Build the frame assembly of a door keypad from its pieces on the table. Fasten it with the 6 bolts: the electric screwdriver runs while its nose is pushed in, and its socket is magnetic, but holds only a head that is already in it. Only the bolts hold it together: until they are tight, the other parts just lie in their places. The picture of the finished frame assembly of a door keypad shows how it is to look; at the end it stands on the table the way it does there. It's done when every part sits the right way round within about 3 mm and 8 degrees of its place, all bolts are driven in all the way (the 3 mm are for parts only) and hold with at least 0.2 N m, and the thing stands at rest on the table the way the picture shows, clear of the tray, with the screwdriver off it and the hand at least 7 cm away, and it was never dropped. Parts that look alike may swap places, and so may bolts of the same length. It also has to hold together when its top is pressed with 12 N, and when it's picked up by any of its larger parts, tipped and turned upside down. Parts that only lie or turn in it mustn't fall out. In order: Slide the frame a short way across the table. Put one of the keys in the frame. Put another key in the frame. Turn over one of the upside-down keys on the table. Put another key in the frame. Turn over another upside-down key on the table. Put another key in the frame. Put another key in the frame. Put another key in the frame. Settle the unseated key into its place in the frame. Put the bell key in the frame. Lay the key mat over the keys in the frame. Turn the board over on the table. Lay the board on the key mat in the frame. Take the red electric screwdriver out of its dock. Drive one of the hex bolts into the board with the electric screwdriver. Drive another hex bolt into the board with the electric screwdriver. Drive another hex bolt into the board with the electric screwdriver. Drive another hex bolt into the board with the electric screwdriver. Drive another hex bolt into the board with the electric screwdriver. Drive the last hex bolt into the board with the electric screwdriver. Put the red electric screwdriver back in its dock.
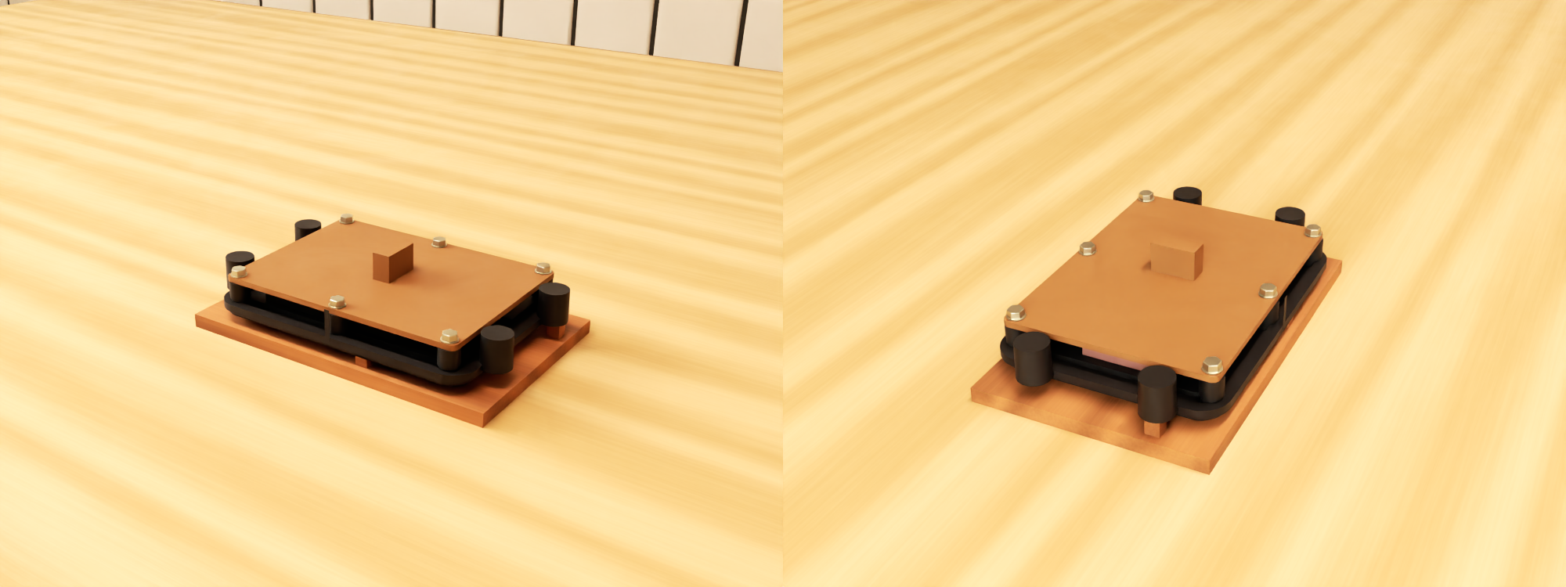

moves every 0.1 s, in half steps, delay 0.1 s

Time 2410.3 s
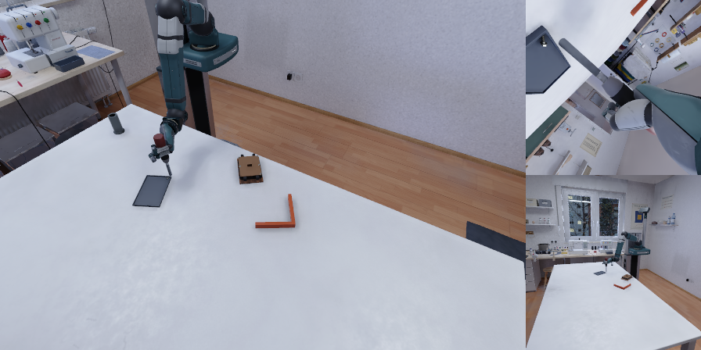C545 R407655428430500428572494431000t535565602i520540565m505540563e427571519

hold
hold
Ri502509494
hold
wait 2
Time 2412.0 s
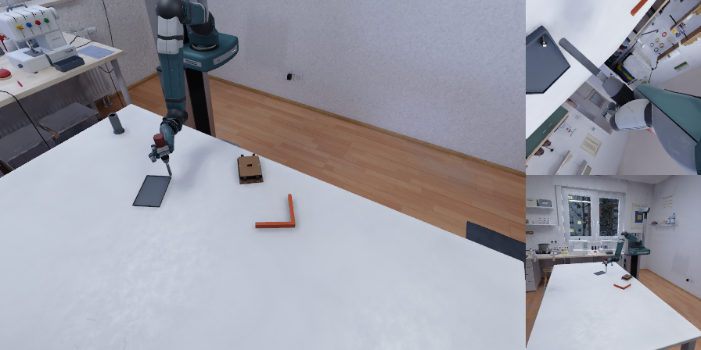C545 R407655428430500428572494431000t535565602i520540564m505540563e427571519

hold
hold
Ri501509494
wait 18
Ri502509494
hold
hold
hold
Ri501509494
hold
hold
hold
hold
hold
Ri501509494
hold
hold
hold
R499500498m501506496
R492504490509502495500
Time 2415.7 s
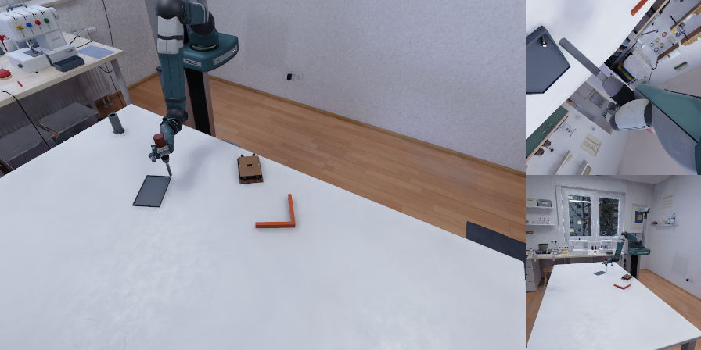C545 R407655428430500428572494431000t535565602i520540565m505540563e427571519

R485508482518502490500
R478512474524504483500
R472516469529506479500
R470520468531506479500m500506496
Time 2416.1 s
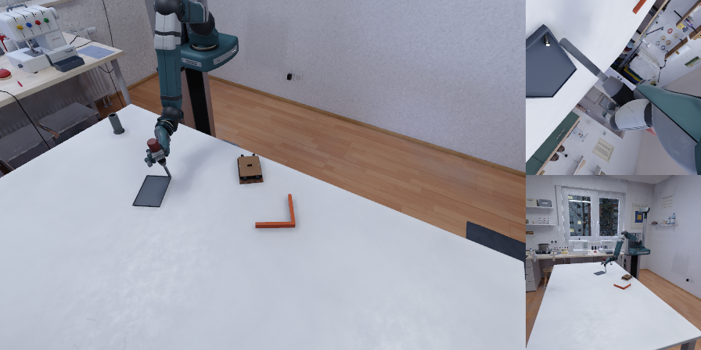C545 R403658423429516431570497428000t535565602i520540565m506540564e426569520

R471522470531508479500
R472522474531508479500
R471524478531510479500
R472526480531510479500
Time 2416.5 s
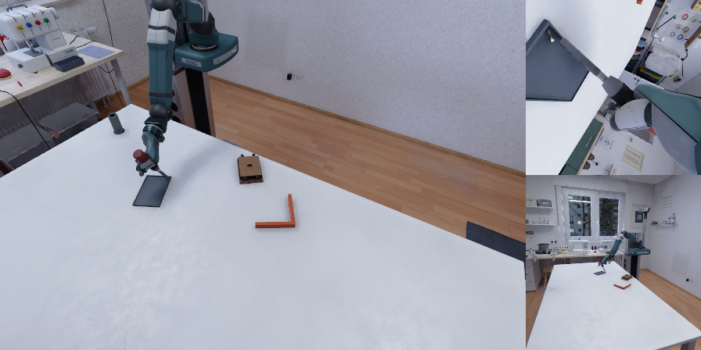C545 R396665417430540442565504424000t535565602i520540565m506540564e423568521

R474528479531510479500m499506496
R473530484531512479500i500509494
R475530488529512479500
R480532490529512479500
